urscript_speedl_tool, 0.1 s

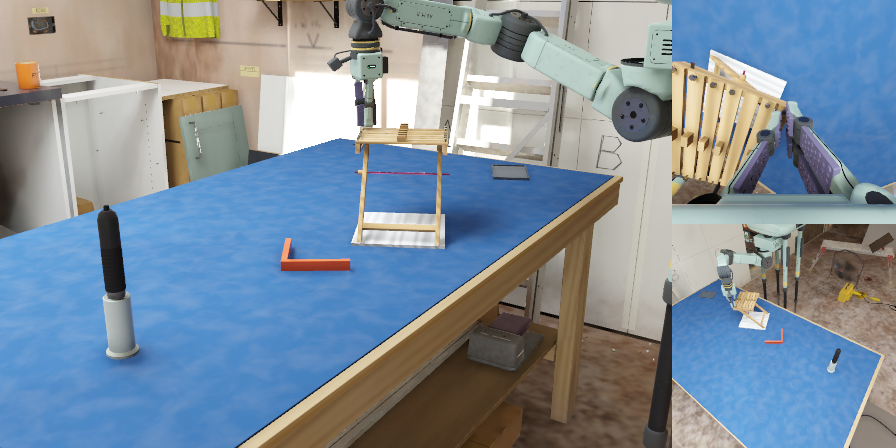R 67 302 1653, 3 100 1, -25 0 97, 5. Base. Camera 529, 0 32 95, 100 1 0

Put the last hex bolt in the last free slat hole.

speedl(in_tool([-0.001, -0.013, 0.000, 0.03, -0.01, 1.23]), a=5)
rq_move(255)
set_base([0.000, 0.000, 0.00])
